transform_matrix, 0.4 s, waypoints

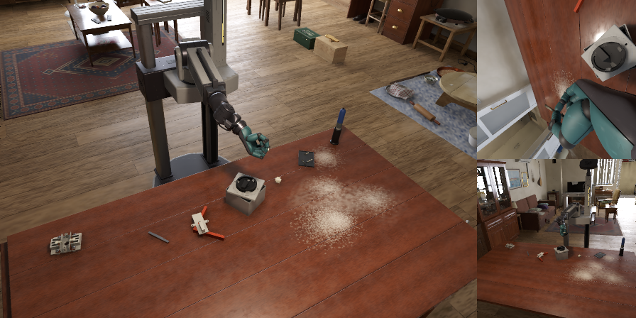R 732 16 1078, 75 64 16, 33 -15 -93, 0, tips 18 41 103, 20 54 103, 7 33 75, -8 29 68, -17 31 60. Base. Camera 1560 -610 1919, -65 38 -66, 48 88 3
matrix: 0.572 0.325 0.753 0.732 -0.756 -0.146 0.637 0.016 0.317 -0.934 0.162 1.078; gripper: 0.000; thumb: 0.018 0.041 0.103; index: 0.020 0.054 0.103; middle: 0.007 0.033 0.075; ring: -0.008 0.029 0.068; little: -0.017 0.031 0.060
base: 0.000 0.000 0.000

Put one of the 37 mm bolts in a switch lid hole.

matrix: 0.546 0.306 0.780 0.733 -0.801 -0.083 0.593 0.001 0.246 -0.949 0.199 1.075; thumb: 0.019 0.044 0.101; index: 0.021 0.052 0.101; ring: -0.008 0.029 0.066; little: -0.016 0.031 0.062
